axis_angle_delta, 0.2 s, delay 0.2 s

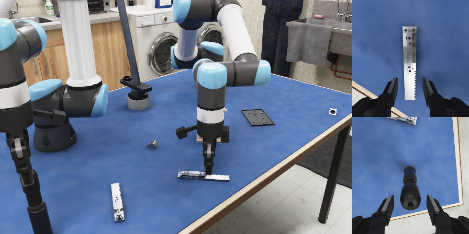R 500 -633 211, 1 -1 -100, 97 -26 1, 55. L 591 -168 55, 0 0 -100, -66 75 0, 42. Camera 1119 -760 592, -68 59 -44, 66 75 -1

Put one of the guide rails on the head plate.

right position: 0.0 0.0 3.6; rotation: 0.50 0.87 0.00 0.2
left position: 0.1 0.0 -2.5; rotation: -0.66 -0.75 -0.11 0.1
